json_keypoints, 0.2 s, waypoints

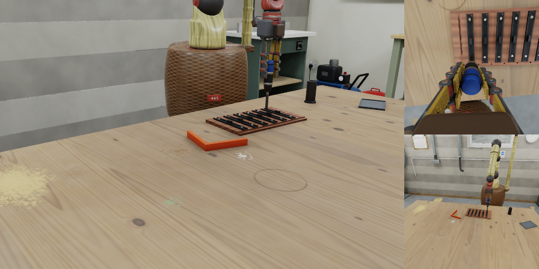R 423 147 153, 1 1 -100, 44 -90 0, 31. Base. Camera 1772 -334 389, -93 17 -32, 17 98 2
{"arm": {"points": [421.8, 146.0, 272.8, 411.8, 170.0, 152.9, 434.5, 124.4, 152.7]}, "base": [0.0, 0.0, 0.000]}

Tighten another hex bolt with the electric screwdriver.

{"arm": {"points": [422.1, 146.2, 270.0, 418.4, 156.0, 150.1, 427.3, 138.0, 150.0]}, "base": [-0.2, 0.3, 0.000]}
